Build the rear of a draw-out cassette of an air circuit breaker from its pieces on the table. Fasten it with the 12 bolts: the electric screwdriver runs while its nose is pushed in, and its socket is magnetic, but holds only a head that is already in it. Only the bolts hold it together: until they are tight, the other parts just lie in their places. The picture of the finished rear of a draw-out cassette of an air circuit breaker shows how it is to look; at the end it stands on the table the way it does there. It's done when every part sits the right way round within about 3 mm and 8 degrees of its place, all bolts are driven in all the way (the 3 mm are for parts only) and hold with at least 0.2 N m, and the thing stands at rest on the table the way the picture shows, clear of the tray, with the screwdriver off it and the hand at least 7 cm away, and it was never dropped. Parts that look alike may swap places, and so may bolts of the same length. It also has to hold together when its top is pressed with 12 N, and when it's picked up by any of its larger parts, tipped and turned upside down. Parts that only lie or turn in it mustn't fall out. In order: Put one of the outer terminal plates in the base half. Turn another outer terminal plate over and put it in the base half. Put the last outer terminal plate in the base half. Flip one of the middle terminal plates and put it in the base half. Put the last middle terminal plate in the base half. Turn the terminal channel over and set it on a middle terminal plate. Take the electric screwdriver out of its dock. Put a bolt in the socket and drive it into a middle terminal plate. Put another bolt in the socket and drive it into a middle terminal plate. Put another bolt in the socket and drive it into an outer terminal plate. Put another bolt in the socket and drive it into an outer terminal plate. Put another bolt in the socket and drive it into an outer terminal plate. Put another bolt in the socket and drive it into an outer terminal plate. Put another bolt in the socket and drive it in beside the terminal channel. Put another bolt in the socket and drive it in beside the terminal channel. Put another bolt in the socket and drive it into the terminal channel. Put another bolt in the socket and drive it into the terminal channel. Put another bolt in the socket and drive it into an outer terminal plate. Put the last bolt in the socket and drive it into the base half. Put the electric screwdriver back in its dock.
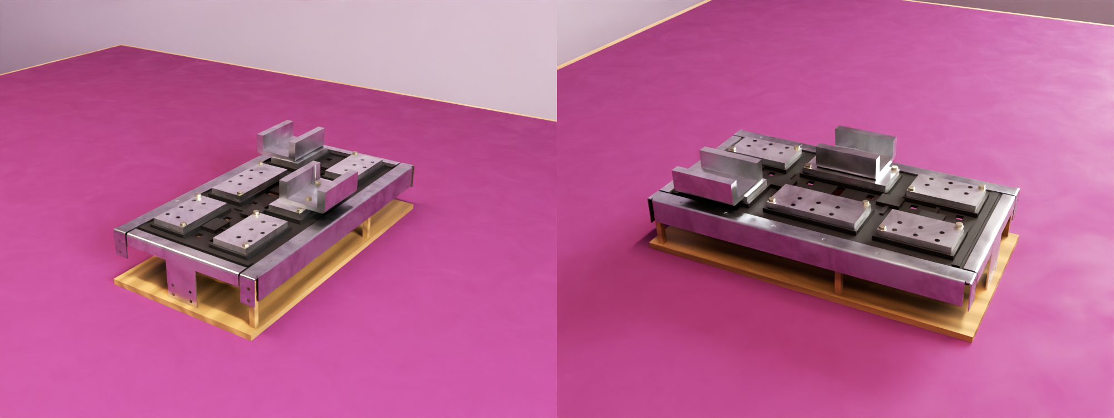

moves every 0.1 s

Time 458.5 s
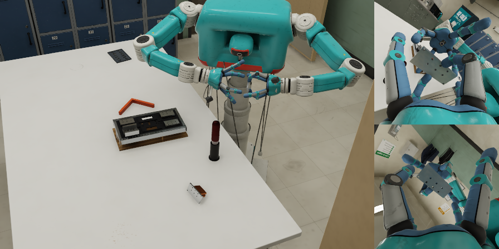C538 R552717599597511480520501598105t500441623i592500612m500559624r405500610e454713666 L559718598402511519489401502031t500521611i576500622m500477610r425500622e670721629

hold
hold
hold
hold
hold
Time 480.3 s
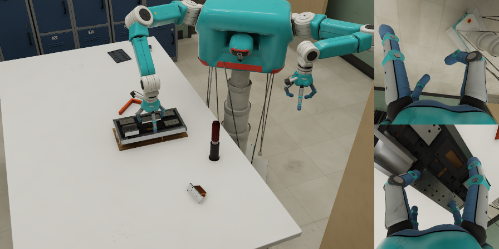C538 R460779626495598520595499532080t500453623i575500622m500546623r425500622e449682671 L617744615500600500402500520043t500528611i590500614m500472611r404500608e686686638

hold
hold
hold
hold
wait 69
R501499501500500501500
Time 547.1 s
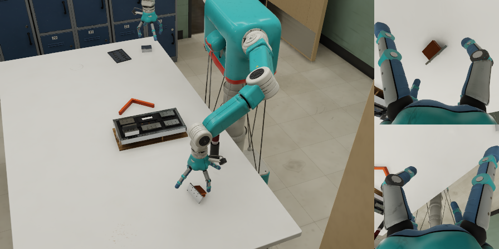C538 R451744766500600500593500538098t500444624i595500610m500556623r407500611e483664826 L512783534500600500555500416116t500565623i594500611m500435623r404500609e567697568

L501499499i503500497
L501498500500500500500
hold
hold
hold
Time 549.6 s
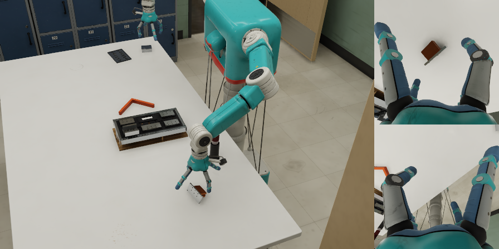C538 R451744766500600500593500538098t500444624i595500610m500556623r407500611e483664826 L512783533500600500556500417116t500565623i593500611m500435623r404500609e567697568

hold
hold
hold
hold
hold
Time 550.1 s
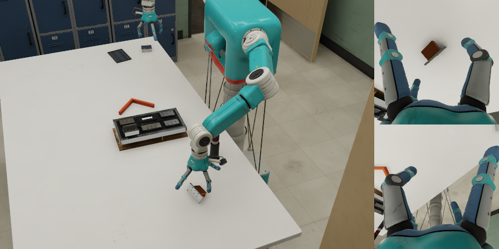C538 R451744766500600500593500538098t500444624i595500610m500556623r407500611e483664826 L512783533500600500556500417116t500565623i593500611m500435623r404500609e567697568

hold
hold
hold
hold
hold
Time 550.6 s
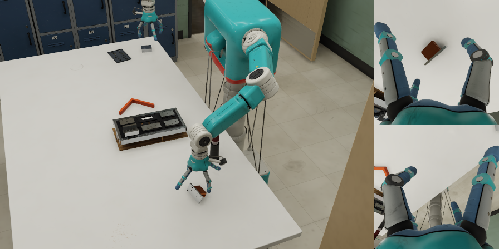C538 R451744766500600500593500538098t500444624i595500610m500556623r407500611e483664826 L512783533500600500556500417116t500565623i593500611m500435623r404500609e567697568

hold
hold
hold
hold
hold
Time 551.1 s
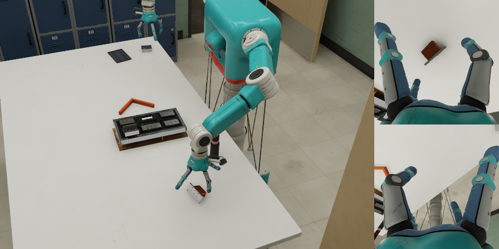C538 R451744766500600500593500538098t500444624i595500610m500556623r407500611e483664826 L512783533500600500556500417116t500565623i593500611m500435623r404500609e567697568

hold
hold
hold
hold
hold
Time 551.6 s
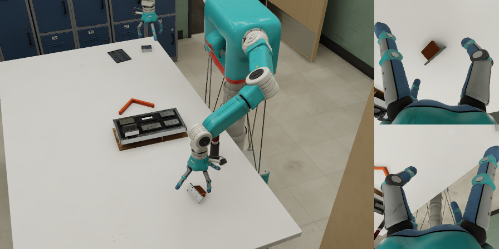C538 R451744766500600500593500538098t500444624i595500610m500556623r407500611e483664826 L512783533500600500556500417116t500565623i593500611m500435623r404500609e567697568

hold
hold
hold
hold
hold
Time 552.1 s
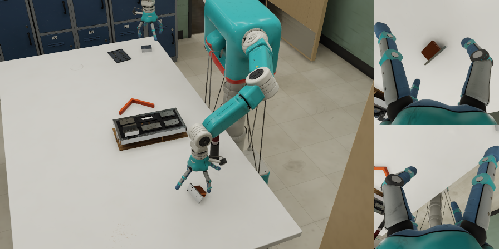C538 R451744766500600500593500538098t500444624i595500610m500556623r407500611e483664826 L512783533500600500556500417116t500565623i593500611m500435623r404500609e567697568

hold
hold
hold
hold
hold
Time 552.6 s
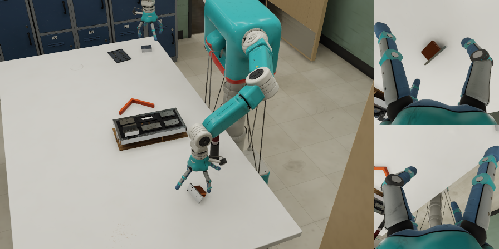C538 R451744766500600500593500538098t500444624i595500610m500556623r407500611e483664826 L512783533500600500556500417116t500565623i593500611m500435623r404500609e567697568

hold
hold
hold
hold
hold
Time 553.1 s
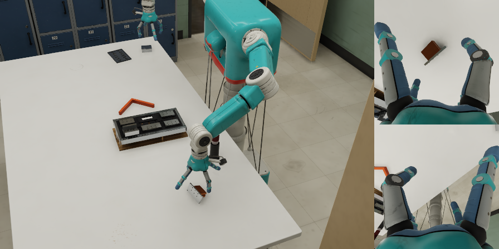C538 R451744766500600500593500538098t500444624i595500610m500556623r407500611e483664826 L512783533500600500555500417116t500565623i593500611m500435623r404500609e567697568

hold
hold
Lt500499500
L500500501t500495501i502500498m500507501r500500501
L498503502t500489501i501500500m500516502r503500503
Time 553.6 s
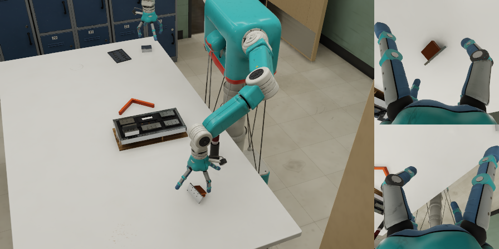C538 R451744766500600500593500538098t500444624i595500610m500556623r407500611e483664826 L512783533500600500556500417114t500563623i593500611m500436623r404500609e567697568

L496509503500501500500t500478501i499500501m500532500r505500504
L495513503t500474499i496500503m500538496r507500505
L496516503t500478497i495500504m500531494r506500505
L496518503500501501500t500515499i504500496m500478499r496500497
L497518502
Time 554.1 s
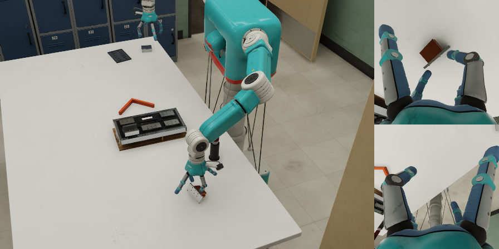C538 R451744766500600500593500538098t500444624i595500610m500556623r407500611e483664826 L509791535500600500554500416053t500538623i590500614m500472622r412500616e563702568

L499517501i506500495
L500514500500500500500r496500497
L501512500r497500497
L500509500r497500497
L500506500r497500497
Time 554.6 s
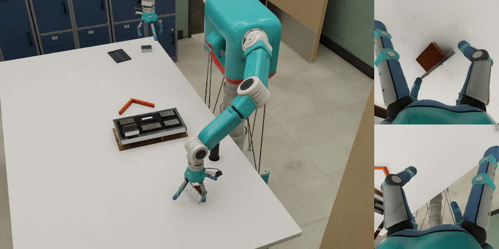C538 R451744766500600500593500538098t500444624i595500610m500556623r407500611e483664826 L509800535500600500554500416104t500559623i596500608m500442623r407500611e560707568

L500503500
L500502501
hold
hold
hold
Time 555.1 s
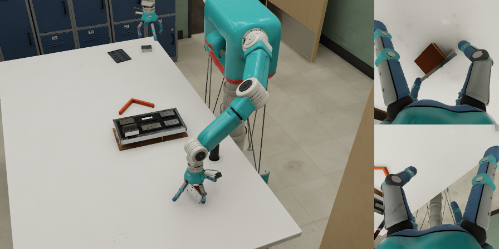C538 R451744766500600500593500538098t500444624i595500610m500556623r407500611e483664826 L508801535500600500554500416104t500559623i596500609m500441623r407500611e560709569

hold
hold
hold
hold
Lt500495500m500505500r497500497
Lt500488500m500512500
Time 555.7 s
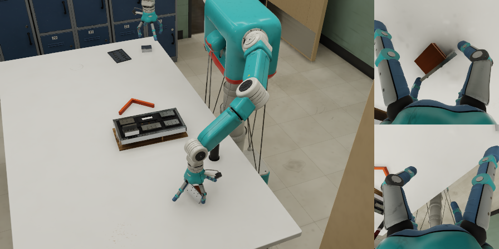C538 R451744766500600500593500538098t500444624i595500610m500556623r407500611e483664826 L508801535500600500554500416099t500556623i596500609m500444623r407500611e560709569

Lm500512500
Lt500492500m500512500
Lt500505500m500501500
Lt500502500i499500501m500504500r498500498
Lt500496500i496500503m500510499r501500500
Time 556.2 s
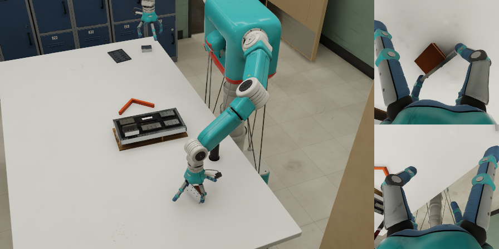C538 R451744766500600500593500538098t500444624i595500610m500556623r407500611e483664826 L508801535500600500554500416085t500552624i596500609m500454623r408500612e560709569

Lt500488499i493500505m500517498r503500503
L501497499t500488499m500517498r504500503
Lt500488499i495500504r504500503
Li494500504m500517497
Lr504500502
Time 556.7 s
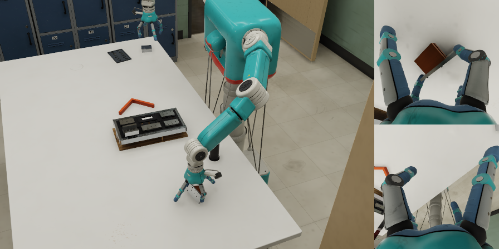C538 R451744766500600500593500538098t500444624i595500610m500556623r407500611e483664826 L508801535500600500554500416081t500549623i587500616m500455623r413500616e560709569

Li494500504r502500501
Li494500503r502500501
Li494500503r504500502
Li494500503r505500503
Li495500502
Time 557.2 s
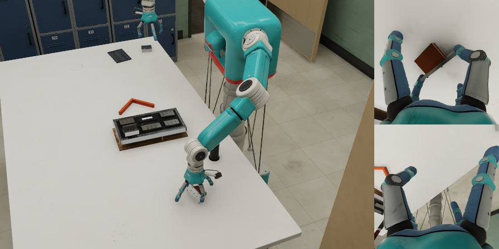C538 R451744766500600500593500538098t500444624i595500610m500556623r407500611e483664826 L508801535500600500554500416081t500550623i578500620m500455623r419500619e560709569

Li496500502r504500502
hold
L501496501
L502495501r502500501
L504493502499500501500
L506492504499500502500
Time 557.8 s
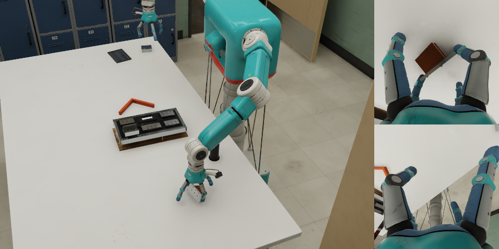C538 R451744766500600500593500538098t500444624i595500610m500556623r407500611e483664826 L509800535499600499554500416081t500550623i575500622m500456623r423500621e561707568

L507492504498500503500r501500500
L507493504498500503500
L507494504497500504500r501500500
L507494505496500506500
L507494506496500506500
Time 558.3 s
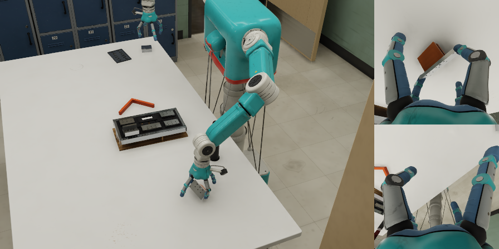C538 R451744766500600500593500538098t500444624i595500610m500556623r407500611e483664826 L512798537492599494554500416081t500550623i575500622m500456623r425500622e569702567

L507495506496500507500
L508496505496500507500
L509497504495500507500
L507497504496500507500
L505497504497500505500
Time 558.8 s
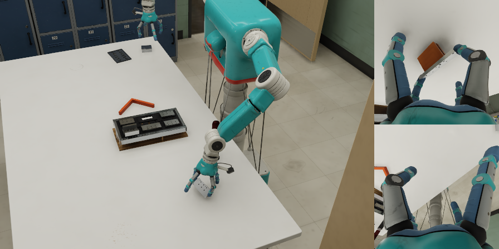C538 R451744766500600500593500538098t500444624i595500610m500556623r407500611e483664826 L516798540479597487554500416081t500550623i575500622m500456623r425500622e577697567

hold
L501497501
hold
hold
hold
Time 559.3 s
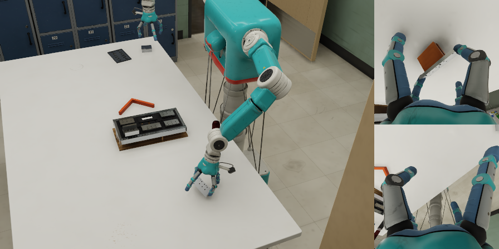C538 R451744766500600500593500538098t500444624i595500610m500556623r407500611e483664826 L516798540477596485554500416081t500550623i575500622m500456623r425500622e578696567

L501497500500500501500
hold
Lt500484498i502500499m500523495r498500499
Lt500474495i503500499m500536489r497500499
Lt500469493i502500499m500542484r498500499
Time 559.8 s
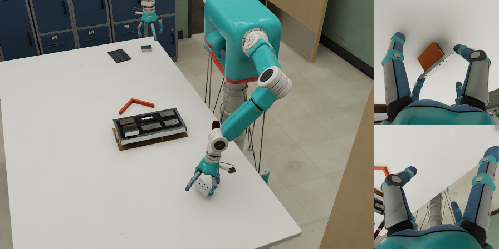C538 R451744766500600500593500538098t500444624i595500610m500556623r407500611e483664826 L516798540476596485554501416080t500550623i576500621m500456623r423500621e578696567

Li500500501r501500500
Li498500501
Lt500469492
Li499500500
hold
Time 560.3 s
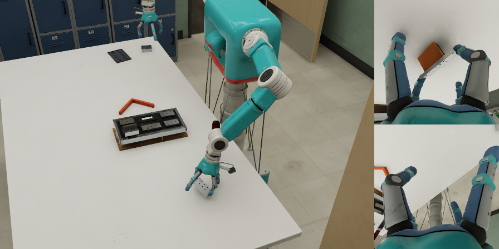C538 R451744766500600500593500538098t500444624i595500610m500556623r407500611e483664826 L516798540476596485554501416079t500549623i575500622m500457623r425500621e578696567

hold
hold
Li499500500
L501496501
L501495501
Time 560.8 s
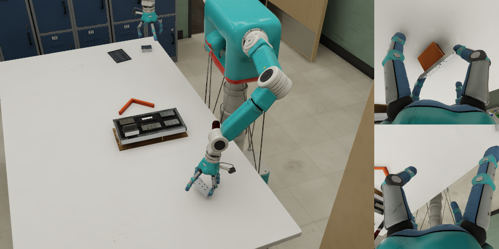C538 R451744766500600500593500538098t500444624i595500610m500556623r407500611e483664826 L517798540476596485554501416079t500549623i575500622m500457623r425500621e578696567

L500493500
L500491500
L500489500
L500488500
L500488501
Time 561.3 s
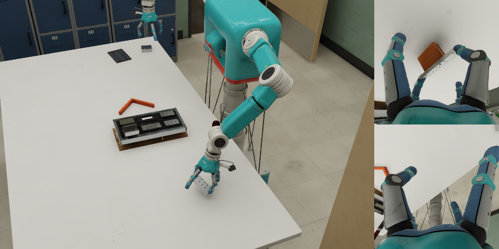C538 R451744766500600500593500538098t500444624i595500610m500556623r407500611e483664826 L516794540476596485554500416079t500549623i575500622m500457623r425500621e579694568

L501489501
L501491501
L501493500
L501495500
hold
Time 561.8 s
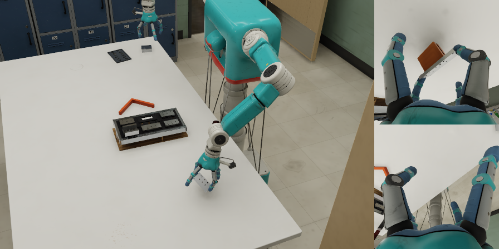C538 R451744766500600500593500538098t500444624i595500610m500556623r407500611e483664826 L516791540476596485554501416079t500549623i575500622m500457623r425500621e580692568

hold
hold
hold
hold
hold
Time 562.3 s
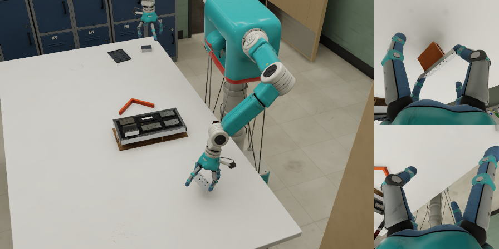C538 R451744766500600500593500538098t500444624i595500610m500556623r407500611e483664826 L516791540476596485554501416079t500549623i575500622m500457623r425500621e580692568

hold
hold
hold
L500497501499501500500
L499496503499504499500
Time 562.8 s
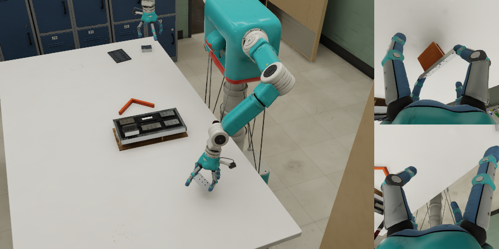C538 R451744766500600500593500538098t500444624i595500610m500556623r407500611e483664826 L516791540476596485554500416079t500549623i575500622m500457623r425500621e580692568

L497495506498507498500
L494493510496513497500
L492491514495519496500
L489489518494525494500
L488489521493528493500t500469493
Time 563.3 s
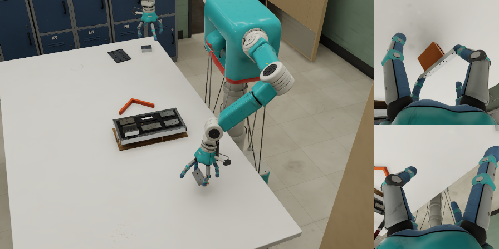C538 R451744766500600500593500538098t500444624i595500610m500556623r407500611e483664826 L513789546479596484526490404079t500549623i575500622m500457623r425500621e579692568

L487489523493529493500e492497500
L488489523494529493500
L488489522494529493500
L488489522494529493500
L487489522494529493500
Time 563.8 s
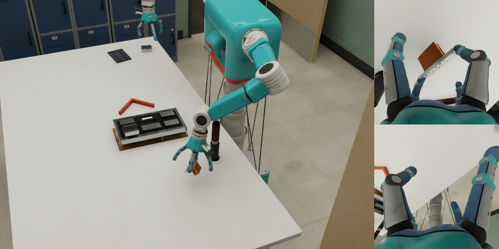C538 R451744766500600500593500538098t500444624i595500610m500556623r407500611e483665826 L506784558483597483470479407079t500549623i575500622m500457623r425500621e575691568

L487489522495529493500
L487489522495529493500
L487488522495529493500
L487489522495530493500e483499501
L487489522495530493500
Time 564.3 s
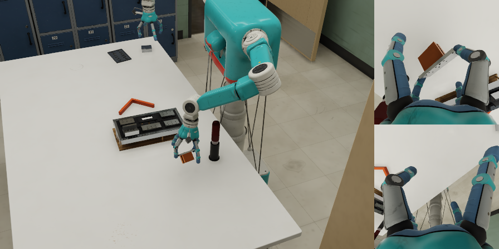C538 R451744766500600500593500538098t500444624i595500610m500556623r407500611e483664826 L498780570486597482423478440079t500549623i575500622m500457623r425500621e568692568

L487489522496529492500
L487489522496529492500
L486489522496529493500
L486489523496529492500
L486488523496530492500
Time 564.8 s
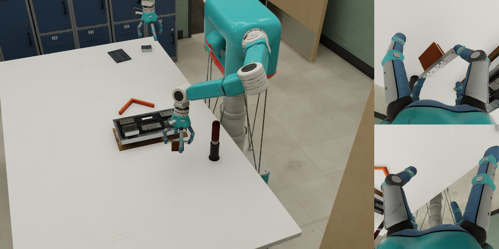C538 R451744766500600500593500538098t500444624i595500610m500556623r407500611e483664826 L491775582491598481401489492079t500549623i575500622m500457623r425500621e557693569

L487488522497530492500
L488489522497529492500
L488489522497529492500e478496507
L487490523498530492500
L486491523498529492500
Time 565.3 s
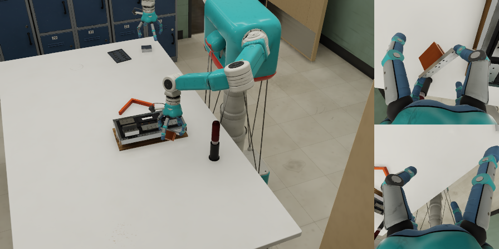C538 R451744766500600500593500538098t500444624i595500610m500556623r407500611e483665827 L483771595495598480412505547079t500549623i575500622m500457623r425500621e546692573

L487493522498529492500
L487495521498530492500
L488497522499530492500
L488497522499529492500
L488497522499529491500
